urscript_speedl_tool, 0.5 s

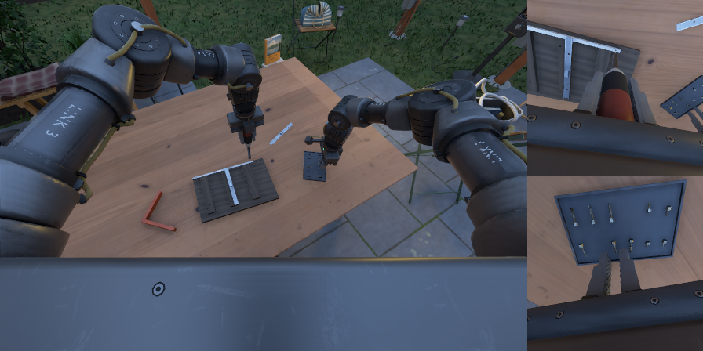R 249 714 467, 0 100 0, -1 0 100, 13. L -58 574 485, 0 100 -1, 94 0 35, 32. Base. Head 0 60. Camera 753, 0 87 50, 100 0 0

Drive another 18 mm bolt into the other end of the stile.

speedl(in_tool([-0.002, 0.001, 0.042, 0.02, 0.00, 0.00]), a=5) # right
rq_move(235) # right
speedl(in_tool([0.006, 0.002, 0.029, 0.00, 0.00, 0.00]), a=5) # left
rq_move(231) # left
set_base([0.000, 0.000, 0.000])
set_head([0.00, 0.00])
